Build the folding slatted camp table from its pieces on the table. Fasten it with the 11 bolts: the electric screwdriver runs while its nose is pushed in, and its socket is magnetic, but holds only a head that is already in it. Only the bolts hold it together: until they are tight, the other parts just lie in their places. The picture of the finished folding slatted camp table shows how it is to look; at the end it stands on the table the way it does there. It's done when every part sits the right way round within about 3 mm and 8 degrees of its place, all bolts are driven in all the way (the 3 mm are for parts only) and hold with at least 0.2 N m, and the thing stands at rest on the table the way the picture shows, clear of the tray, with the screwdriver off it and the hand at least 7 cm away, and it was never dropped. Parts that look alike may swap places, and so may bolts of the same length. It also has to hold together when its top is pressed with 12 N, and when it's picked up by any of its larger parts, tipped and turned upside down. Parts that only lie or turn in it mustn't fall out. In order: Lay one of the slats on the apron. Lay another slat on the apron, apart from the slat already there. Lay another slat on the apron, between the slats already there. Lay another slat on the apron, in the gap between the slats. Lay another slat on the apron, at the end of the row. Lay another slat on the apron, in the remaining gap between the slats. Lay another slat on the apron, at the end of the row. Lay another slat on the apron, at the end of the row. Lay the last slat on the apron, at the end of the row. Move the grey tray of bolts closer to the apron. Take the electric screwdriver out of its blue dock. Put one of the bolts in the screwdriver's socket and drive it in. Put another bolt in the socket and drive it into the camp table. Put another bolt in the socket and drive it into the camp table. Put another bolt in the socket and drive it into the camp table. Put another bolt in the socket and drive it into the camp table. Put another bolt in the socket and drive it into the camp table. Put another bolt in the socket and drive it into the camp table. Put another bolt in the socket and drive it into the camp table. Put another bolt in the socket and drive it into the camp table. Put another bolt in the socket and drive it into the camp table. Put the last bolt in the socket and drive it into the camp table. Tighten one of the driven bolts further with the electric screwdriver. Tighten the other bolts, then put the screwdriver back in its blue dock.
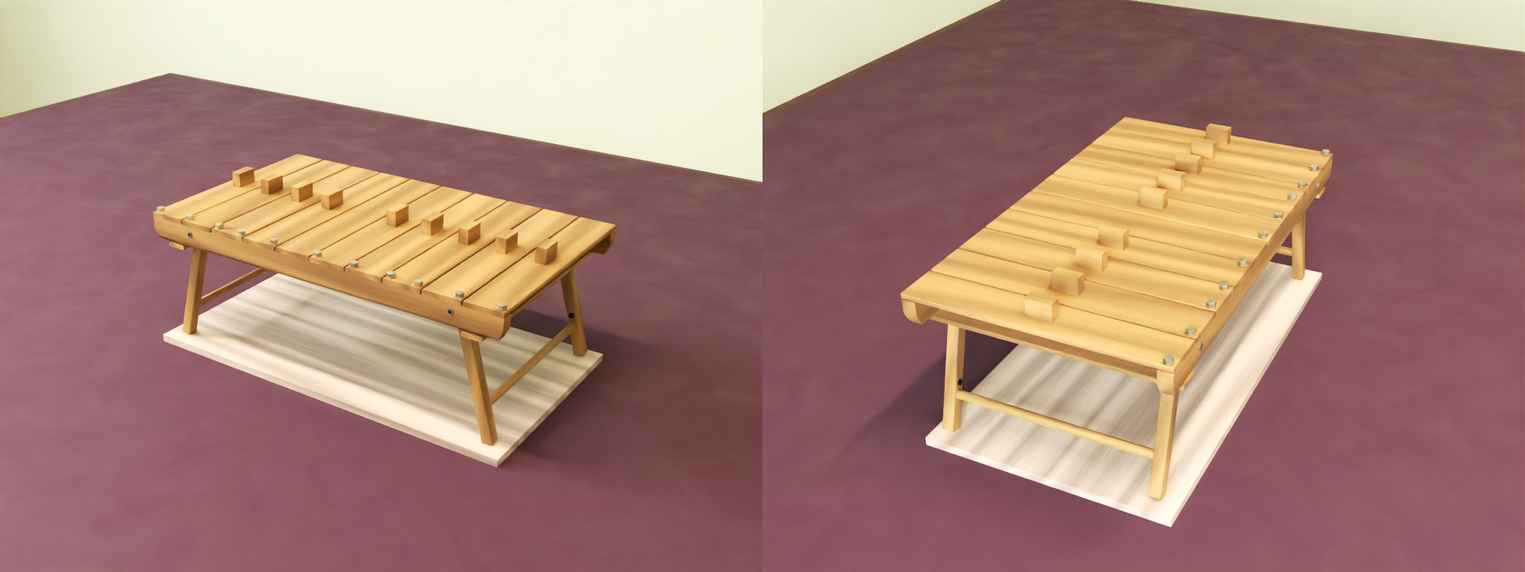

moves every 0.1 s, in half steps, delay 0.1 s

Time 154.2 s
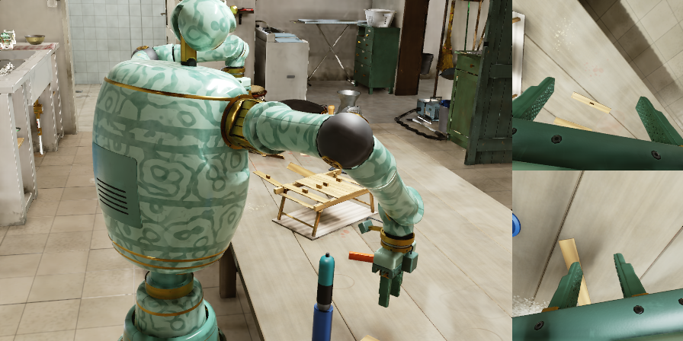C520 R577666507498600500563501578044e540564471 L489615703501600501429500570110e414570701

B491489477
hold
hold
hold
hold
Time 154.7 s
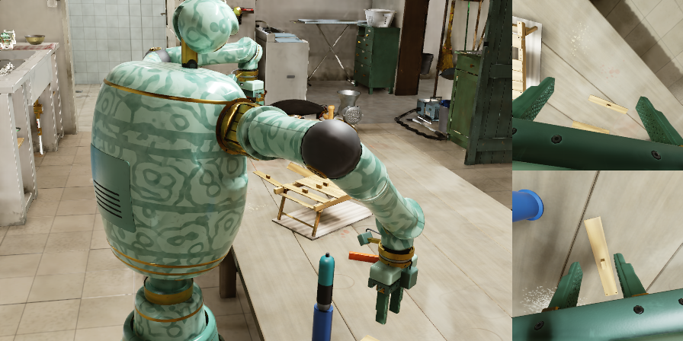C520 R574665495498600500567501574044e533564457 L497615696501600501433500574110e425570697

hold
hold
hold
hold
hold
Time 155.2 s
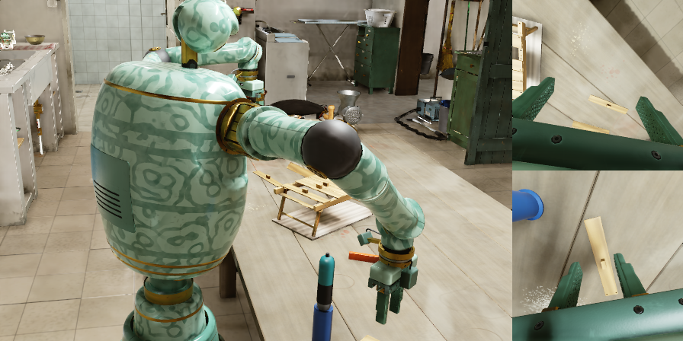C520 R574665495498600500567501574044e533564458 L497615696501600501433500574110e425570697

hold
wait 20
R501502499500500500497
R507508493
R515518486500498500491
R520532481
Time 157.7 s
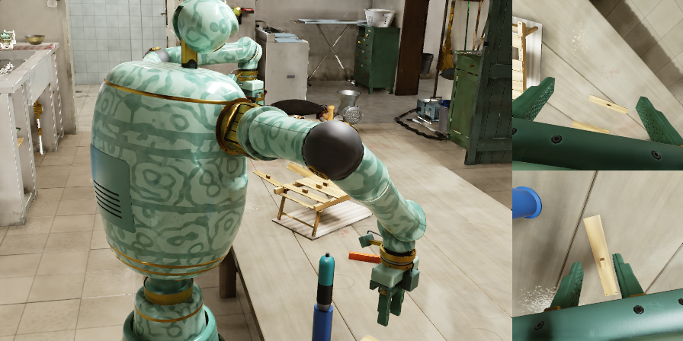C520 R575667494498600500567501574032e534564458 L497615696501600501433500574110e425570697

R526546478500498500494
R526556478
R522558482
R515546489500500497500
R506532495
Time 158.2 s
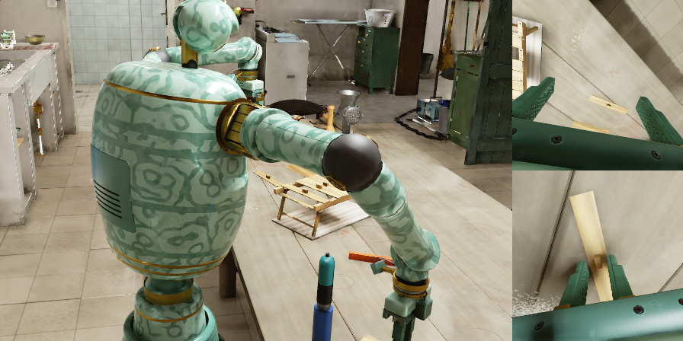C520 R581680490498600500566501575026e542570461 L497615696501600501433500574110e425570697

R503520497
R501510499
hold
hold
hold
hold
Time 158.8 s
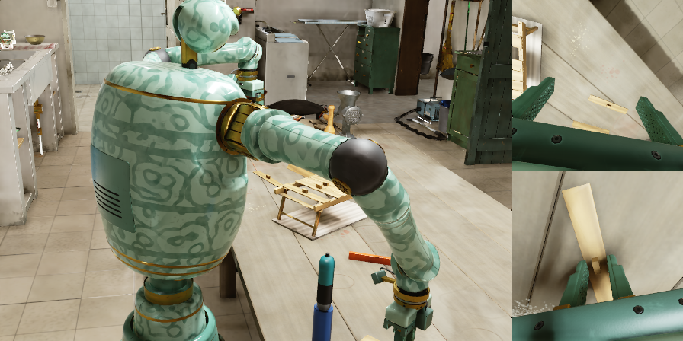C520 R582684489499600500566501575026e545573463 L497615696501600501433500574110e425570697

hold
hold
R499500499500500500474
hold
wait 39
R500492500
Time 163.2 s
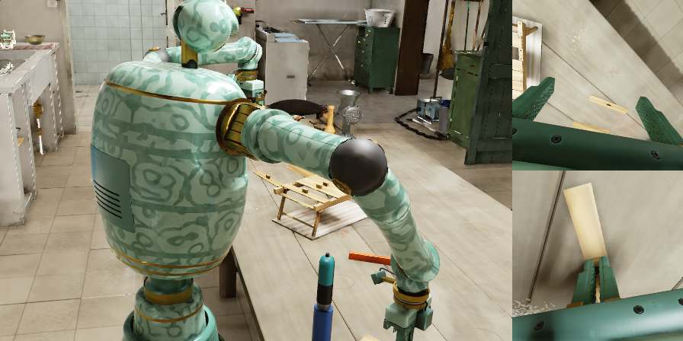C520 R582684489499600500566501575007e545572463 L497615696501600501433500574110e425570697

R500480500
R504462504500508500500e478490488
R510442510500522500500
R516432518500538500500
R525432521500554500500
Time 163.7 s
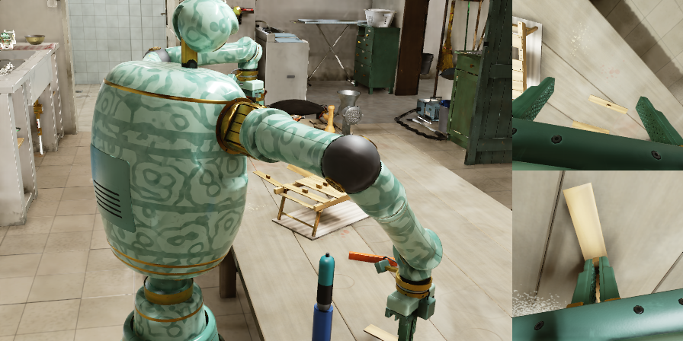C520 R583675490499600500574500567007e540569460 L497615696501600501433500574110e425569697

R529440525501566501500
R530450526501570501500e503506500
R532456531500572500500
R530460532500572500500
R530466535500572500500
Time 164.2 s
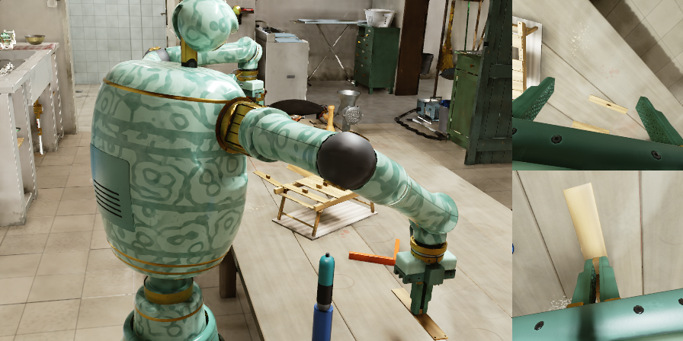C520 R591661497499600501598501518007e540569460 L497615696501600501433500574110e425569697

R534468536500572500500
R536472535500572500500e526520514
R536472535500572500500
R537474537500572500500
R537478537500572500500
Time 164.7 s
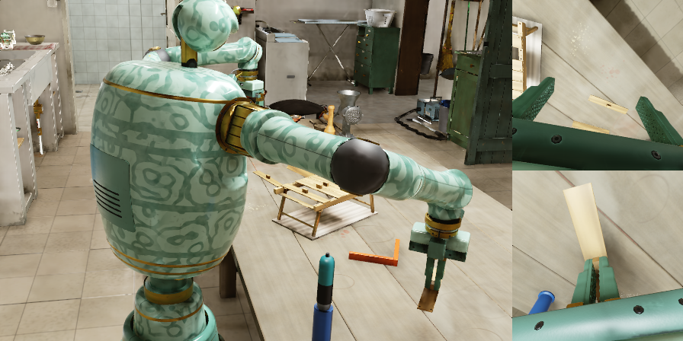C520 R600653507499600502588501453007e547573463 L497615696501600501433500574110e425569697

R537484539500572500500
R535486541499572499500
R535486541499570499500
R537486539500572500500
R540486540500572500500
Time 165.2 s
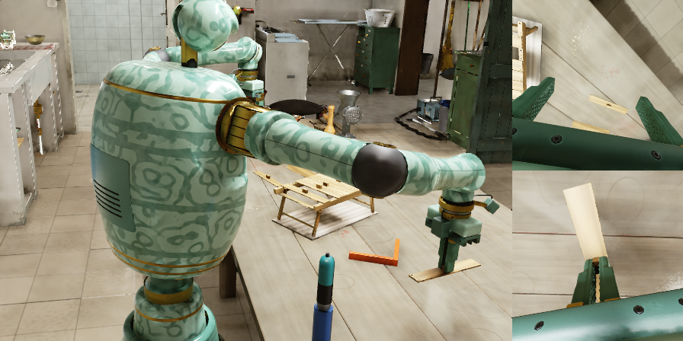C520 R610648517500600501539501408007e556577471 L497615696501600501433500574110e425569697

R542486542500572500500
R545486545499572499500
R549486550499570499500
R553488554500564500500
R556492554500552500500
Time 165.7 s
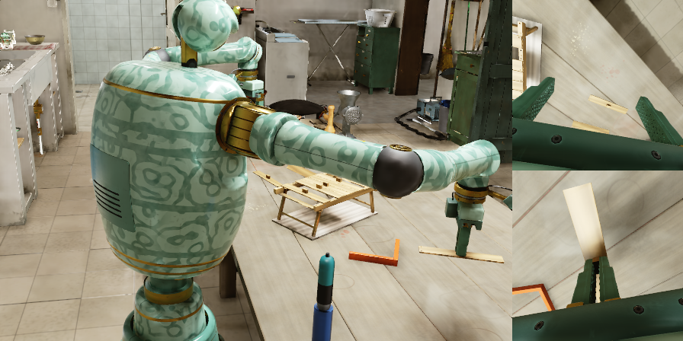C520 R622645529501600500473500404007e567581483 L497615696501600501433500574110e425569697

R549496550499538499500
R534496536500520497500
R519496520500508497500
R508498509
hold
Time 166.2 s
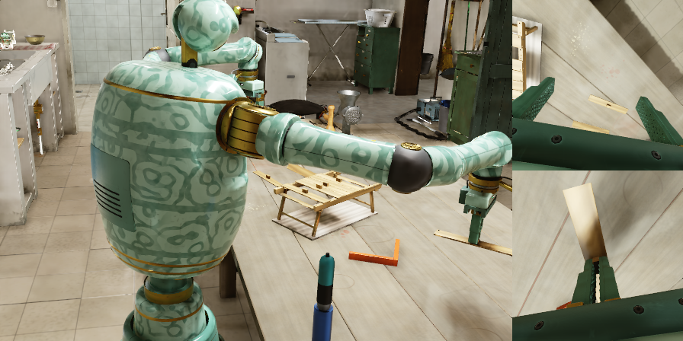C520 R633643540501600500445500416007e575584497 L497615696501600501433500574110e425569697

hold
hold
hold
B501502499
B503507498
B505512497
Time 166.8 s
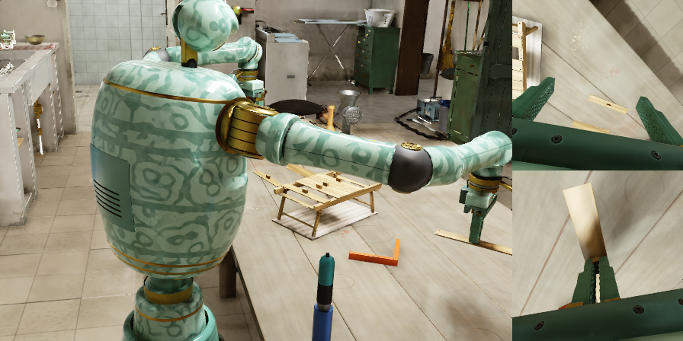C520 R633644541501600500445501416007e575584497 L497615696501600501433500574110e425569697

B507518496
B510524494
B513529493
B515533492
B517539490
